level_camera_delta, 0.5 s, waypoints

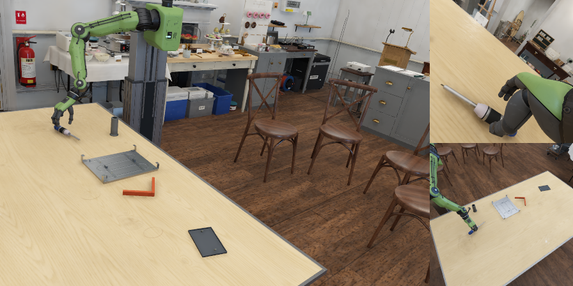R -680 834 1881, -3 100 -4, -59 -5 -81, 58, tips 15 10 125, 23 83 126, 6 83 125, -10 40 66. Base. Camera 1657, 6 40 91, 99 -15 0

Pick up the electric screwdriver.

R500546501501500500501t499500500i500500500m500500500r500500500 B500500500
